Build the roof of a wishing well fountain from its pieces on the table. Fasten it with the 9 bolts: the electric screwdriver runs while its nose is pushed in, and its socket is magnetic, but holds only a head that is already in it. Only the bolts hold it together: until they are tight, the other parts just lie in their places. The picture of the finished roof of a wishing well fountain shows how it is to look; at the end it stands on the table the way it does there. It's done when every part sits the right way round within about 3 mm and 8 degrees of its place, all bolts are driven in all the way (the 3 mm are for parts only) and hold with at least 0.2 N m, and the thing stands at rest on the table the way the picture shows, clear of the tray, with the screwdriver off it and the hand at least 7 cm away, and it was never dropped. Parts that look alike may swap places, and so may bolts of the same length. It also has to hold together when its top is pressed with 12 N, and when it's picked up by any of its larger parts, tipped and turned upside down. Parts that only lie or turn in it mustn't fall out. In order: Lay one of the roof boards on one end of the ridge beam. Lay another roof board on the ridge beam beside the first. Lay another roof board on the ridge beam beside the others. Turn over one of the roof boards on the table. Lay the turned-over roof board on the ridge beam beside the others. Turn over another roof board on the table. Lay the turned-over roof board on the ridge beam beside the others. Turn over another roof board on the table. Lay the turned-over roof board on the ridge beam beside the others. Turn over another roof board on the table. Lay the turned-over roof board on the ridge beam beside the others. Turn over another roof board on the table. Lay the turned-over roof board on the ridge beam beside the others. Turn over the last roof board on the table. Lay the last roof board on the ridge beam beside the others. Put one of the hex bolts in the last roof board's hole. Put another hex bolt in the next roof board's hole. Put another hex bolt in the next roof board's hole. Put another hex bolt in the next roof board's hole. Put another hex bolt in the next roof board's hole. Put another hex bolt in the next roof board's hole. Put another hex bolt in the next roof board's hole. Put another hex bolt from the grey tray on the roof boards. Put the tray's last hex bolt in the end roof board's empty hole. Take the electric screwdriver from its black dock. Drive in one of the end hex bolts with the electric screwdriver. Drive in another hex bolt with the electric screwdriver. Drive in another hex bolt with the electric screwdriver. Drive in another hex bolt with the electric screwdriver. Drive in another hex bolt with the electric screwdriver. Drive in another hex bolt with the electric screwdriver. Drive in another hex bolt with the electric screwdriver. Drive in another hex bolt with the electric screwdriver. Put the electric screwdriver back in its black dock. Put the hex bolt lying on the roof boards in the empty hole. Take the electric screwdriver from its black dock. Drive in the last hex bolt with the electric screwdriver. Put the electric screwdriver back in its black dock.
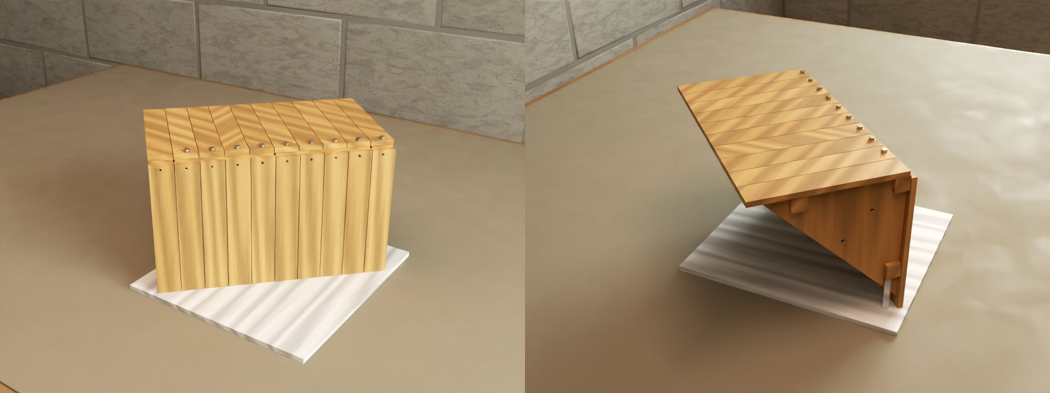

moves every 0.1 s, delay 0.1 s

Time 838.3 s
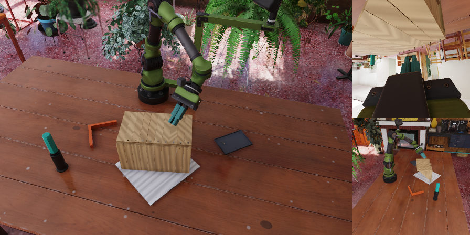C544 R494664409448558437580507441006e487592501

R455501488487502506500
R458503489488502505500
R463505489490501505500
R468506491492501504500
R476507494494501503500
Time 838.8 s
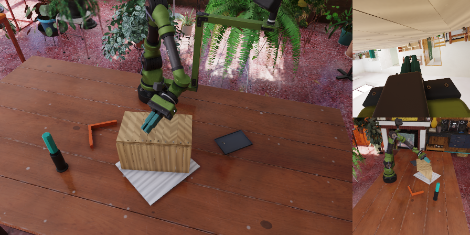C544 R474665402443540429578502438006e485593498

R484508496495501502500
R492508497
R496508498499500501500
R499505499
hold
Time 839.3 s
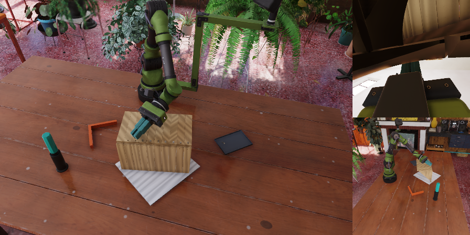C544 R468670400441534427578500437006e486594494

R500500500
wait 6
R500500501
R500501502
R500501502
R500501501
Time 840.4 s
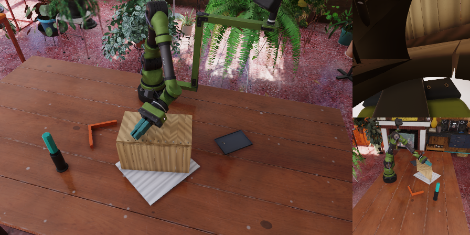C544 R468670401441534427578500437006e486594494

hold
hold
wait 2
R500502500
R500505500
hold
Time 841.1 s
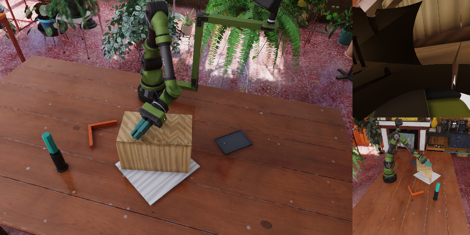C544 R468671401441534427578500437006e486594493

hold
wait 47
R500501500500500500514
R500501500500500500505
hold
hold
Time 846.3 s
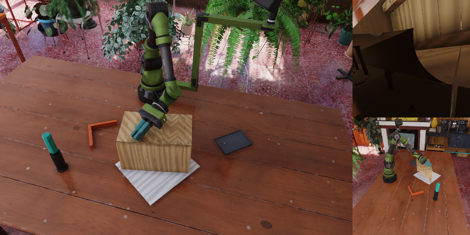C544 R468672401441534427578500437019e486595493

hold
hold
hold
R504493502498502496500
R509484503495504490500
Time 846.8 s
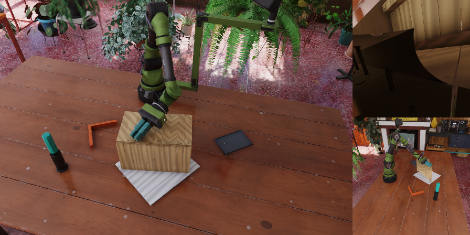C544 R468671401441534427577497436011e486594494

R517483505491507482500
R525488508488511475500
R529492511486515471500
R530495512485517469500
R531497511485518469500
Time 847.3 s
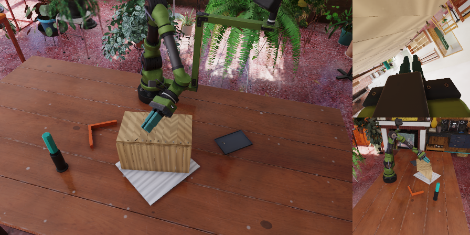C544 R481665406444547432549452427011e485591502

R531498510486519470500
R531498511487520471500
R530498512487521471500
R530500511487522472500
R529501510488523472500
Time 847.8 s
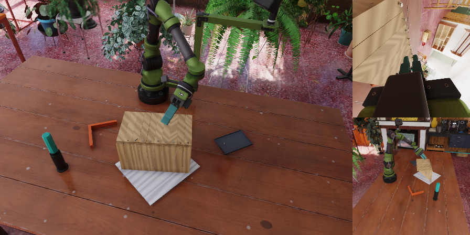C544 R498664413450562440485425435011e486591503

R527502510489525473500
R526502510489526474500
R526503510489526475500
R525504510490527475500
R524504509491529476500
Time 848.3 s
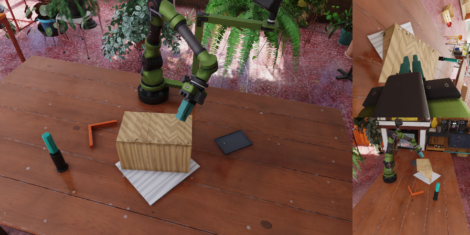C544 R513665420458577451421443477011e488592502

R523505509491529477500
R523506509492530478500
R522506508493531478500
R522507508493532479500
R521507508494532481500
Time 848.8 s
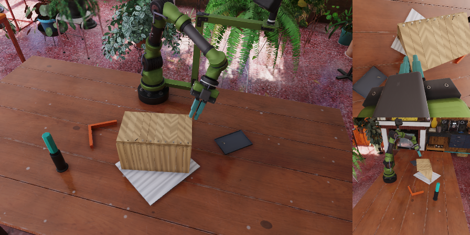C544 R524668425466586462407476528011e492593499

R521507508495533482500
R521508507495534482500
R521509508496534483500
R521509509497535484500
R520509509498536485500
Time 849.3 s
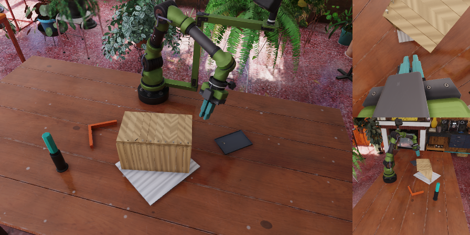C544 R535672430475594476441505580011e496596495

R520510508498536486500
R521511508499536487500
R522512508500536488500
R522513509501537489500
R522515509502537490500
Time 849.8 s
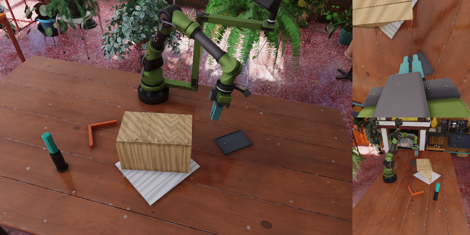C544 R547679436486598490507511599011e500599491

R520520508503537492500
R519526508504536493500
R516531507503531494500
R512534505503525496500
R508535503502516497500
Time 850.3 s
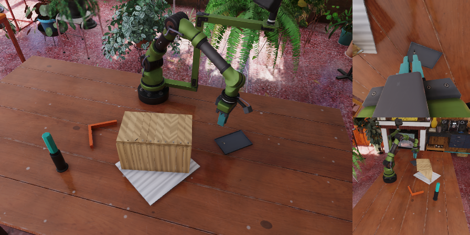C544 R556693440495600503564501577011e507604486

R505535502501508498500e506511487
R502534501
R501533500500501500500
R500528500
R500520500
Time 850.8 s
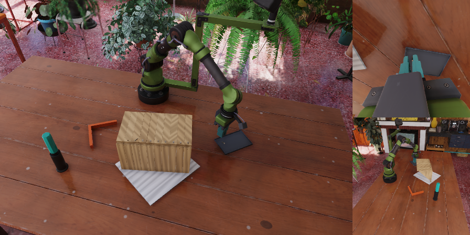C544 R557711440496600505570499571011e511611480

R500511500
R500504500
hold
hold
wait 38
R504502496
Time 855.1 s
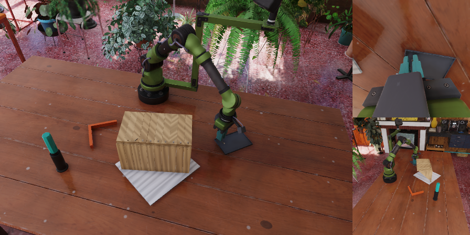C544 R557714440496600504570499572011e512612480

R510504490
R513506487
R513508486
R509509489
R504509495
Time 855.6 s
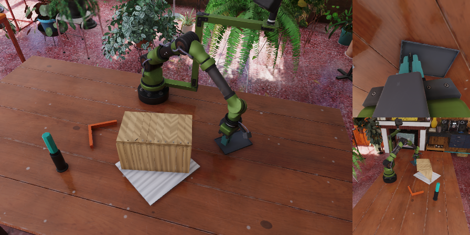C544 R563717435496600505570499572011e516619476

R501507498
hold
R500501500500499500489
hold
R500501500500500500500
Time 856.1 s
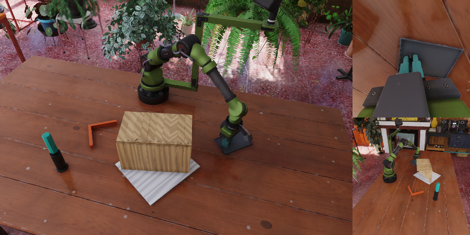C544 R564719434496600505569500572006e517620475

hold
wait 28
R500500501500499500500
R500490501499491501500
R500478500497482502500
R500466499496474504500
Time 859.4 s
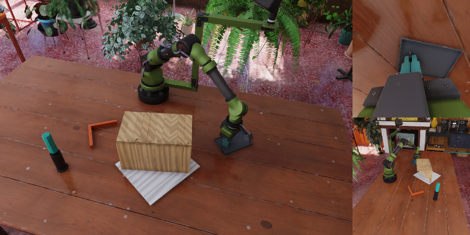C544 R564714434495600501559502581006e516617477

R500459499497469506500e491486508
R497456497497466508500
R492457495497465509500e489485509
R489460496498464509500
R485464495499464510500
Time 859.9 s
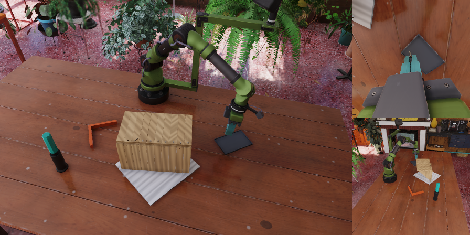C544 R562694433485598489505512599006e510609482

R482469496500464512500
R480473495501465513500
R477477493502466514500
R474480492502466514500
R472482493503466515500
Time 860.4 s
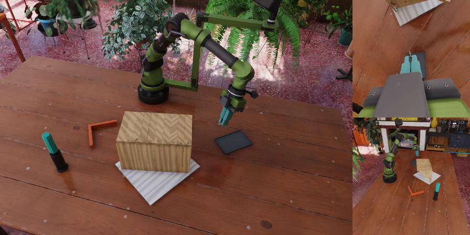C544 R549678429475593474436504576006e504602488

R470485493504466516500
R468487492504467517500
R467487491505467518500
R466487491506468520500
R466488491506469520500
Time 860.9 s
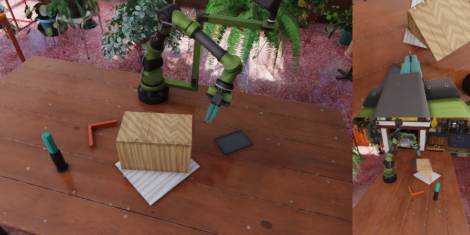C544 R534671424467587463407477529006e496596493

R466490491507470521500
R467491491508471522500
R467492491508471522500
R466492492509472523500
R465494492510473524500
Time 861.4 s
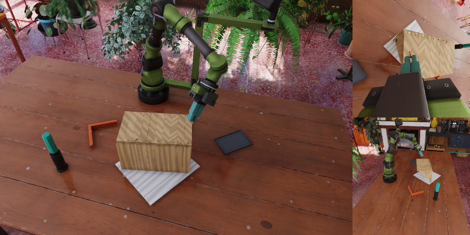C544 R514665418457575450427438469006e490593499

R464495491510474524500
R464497491511475525500
R465498491511475526500
R466499492512476527500
R466500492512478527500
